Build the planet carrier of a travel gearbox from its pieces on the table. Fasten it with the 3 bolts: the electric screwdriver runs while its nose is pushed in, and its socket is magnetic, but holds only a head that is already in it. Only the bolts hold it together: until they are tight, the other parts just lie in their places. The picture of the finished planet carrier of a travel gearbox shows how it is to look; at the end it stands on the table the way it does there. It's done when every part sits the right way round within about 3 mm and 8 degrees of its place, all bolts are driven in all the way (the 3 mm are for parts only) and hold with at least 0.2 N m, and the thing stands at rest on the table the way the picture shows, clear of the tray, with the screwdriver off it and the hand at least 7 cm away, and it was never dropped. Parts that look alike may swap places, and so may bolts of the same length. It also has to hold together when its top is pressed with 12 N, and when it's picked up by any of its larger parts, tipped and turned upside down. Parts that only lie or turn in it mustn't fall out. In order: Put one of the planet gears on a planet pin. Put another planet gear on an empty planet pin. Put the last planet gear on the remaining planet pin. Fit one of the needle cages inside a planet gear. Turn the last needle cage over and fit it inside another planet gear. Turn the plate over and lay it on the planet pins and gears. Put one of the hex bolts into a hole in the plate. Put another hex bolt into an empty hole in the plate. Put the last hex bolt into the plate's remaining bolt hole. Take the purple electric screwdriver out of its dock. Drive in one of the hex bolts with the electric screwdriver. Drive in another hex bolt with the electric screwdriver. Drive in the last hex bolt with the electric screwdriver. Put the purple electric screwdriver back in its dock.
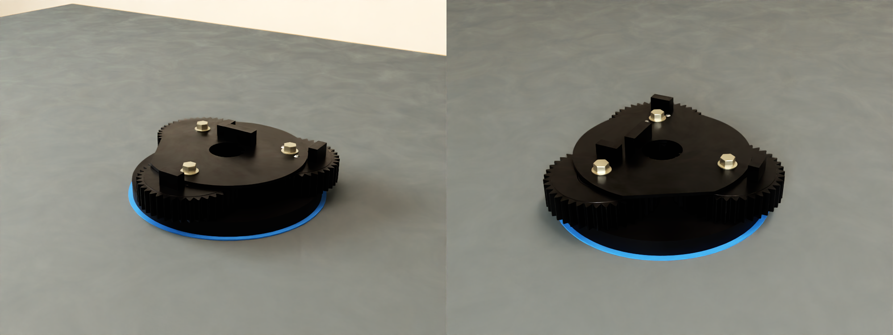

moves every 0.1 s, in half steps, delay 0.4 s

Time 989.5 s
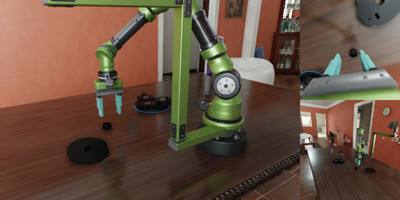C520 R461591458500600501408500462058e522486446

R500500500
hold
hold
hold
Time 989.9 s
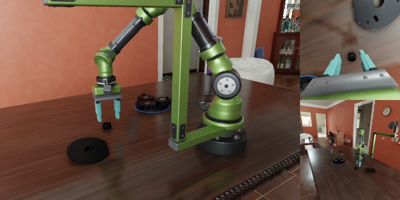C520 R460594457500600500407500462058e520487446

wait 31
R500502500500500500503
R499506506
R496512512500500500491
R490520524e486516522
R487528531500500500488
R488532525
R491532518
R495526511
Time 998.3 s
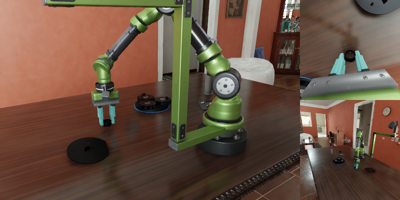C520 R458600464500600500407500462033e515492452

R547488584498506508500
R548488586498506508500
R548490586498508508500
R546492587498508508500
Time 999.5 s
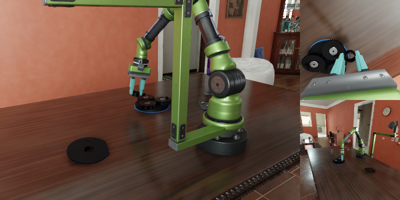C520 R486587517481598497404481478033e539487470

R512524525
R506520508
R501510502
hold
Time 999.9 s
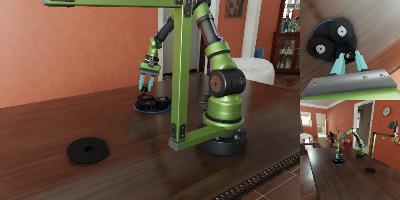C520 R494588532476597496405475483033e542491477

hold
hold
hold
hold
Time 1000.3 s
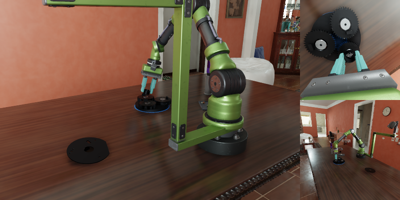C520 R496592535475597496405475484033e542494481

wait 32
R500502500
R498508501501500502500
R498512501502500503500
R501512502
R499510503
R498506501
R498504501
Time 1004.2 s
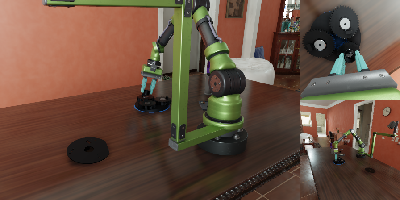C520 R495593535474597496405474484033e542494481

R500504500
R500504500
hold
R498502501
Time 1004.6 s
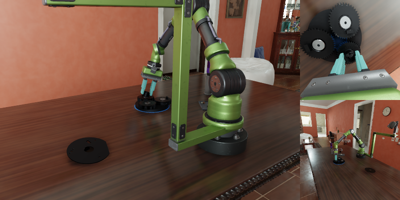C520 R495595536474596497405474484033e542495482

hold
R496502501
R497500499
hold
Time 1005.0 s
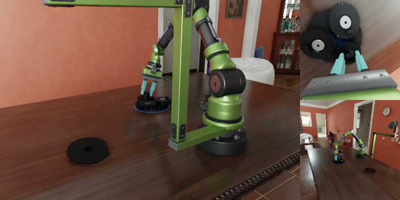C520 R495595536474596497405474484033e542495482

R500500500
R503500501
R501500502501500497500
R500502500502500492500
R497502499502500489500
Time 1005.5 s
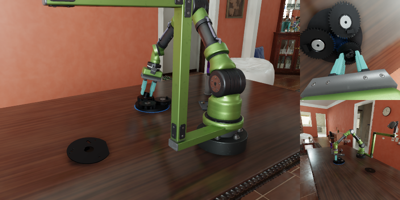C520 R495596536474597497405474484033e542495482

R497502499502500489500
R497502499502500489500
R497504499502500492500
R497504499502500492500
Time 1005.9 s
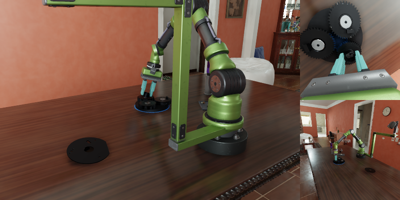C520 R495596536478597497404477483033e539495482

R498506501502500492500
R498506501502500492500
R500506500502500492500
R500506500502500492500
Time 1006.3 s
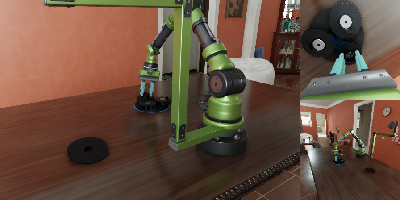C520 R495596536485599499403485483033e536496481

R500508500502500489500
R500508500503500491500
R498506501501500494500
R500502500499500496500
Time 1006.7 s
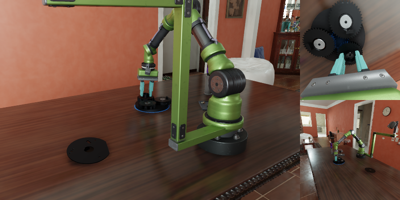C520 R495597536492600500402492483033e533497480

hold
hold
hold
hold
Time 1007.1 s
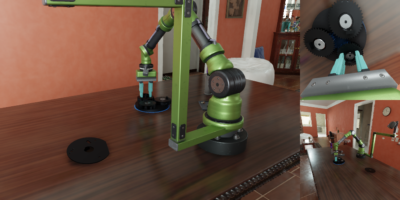C520 R495598536498600501401498483033e530498480

R500500500500500500514
R500500500500500500511
hold
hold
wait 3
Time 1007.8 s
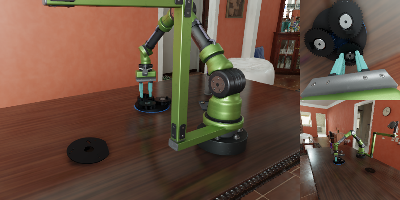C520 R495598536499600501401499483033e530498480

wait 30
R500496500
R500490500
R500484500
R500482500497500499500
R498486501
hold
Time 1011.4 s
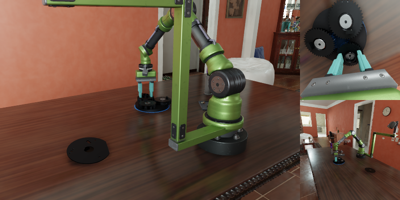C520 R495597536499600501401499483044e530498479

R500500500
R500502500500500500485
hold
hold
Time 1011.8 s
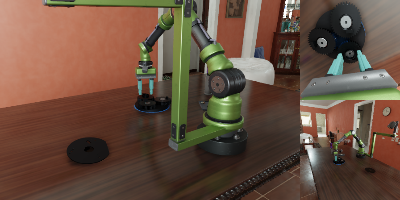C520 R495594536499600500401499483044e530497479

hold
hold
hold
hold
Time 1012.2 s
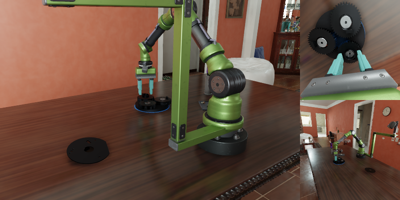C520 R495594536499600500401499483044e530497479

R500502500
R500506500
R502508499
R502506499
R500506500
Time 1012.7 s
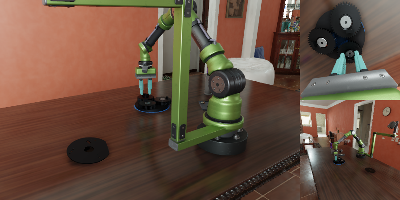C520 R495594536499600500401499483029e530497479

R500508500
R500508500
R500508500
R500510500
